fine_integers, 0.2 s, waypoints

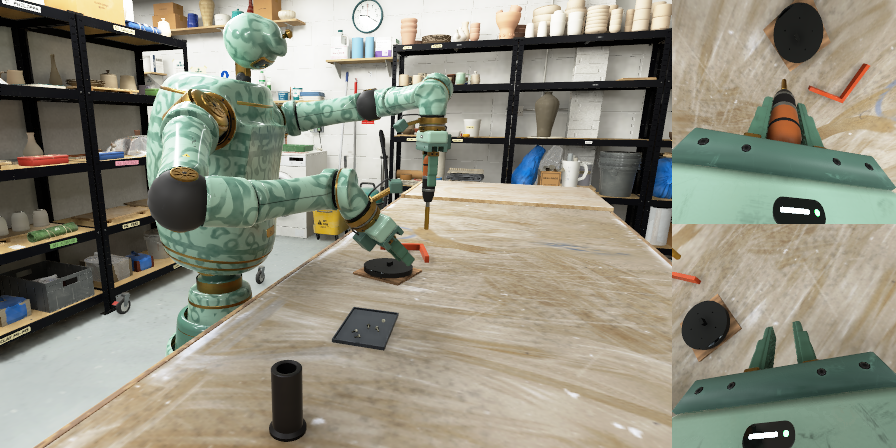R 515 -216 115, 58 40 -71, 57 -82 0, 25. L 567 13 245, 0 0 -100, -26 97 0, 32. Base. Camera 535 -1092 385, -18 96 -23, 98 18 0
51532,-21628,11544,-25909,-8107,-10656,2526,56669,1269,24544,4079,-31148,7,3189,0,0,0

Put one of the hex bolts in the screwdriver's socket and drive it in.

51407,-21723,11792,-25999,-8041,-10486,2526,56660,1413,24733,4204,-31046,283,2189,0,0,0
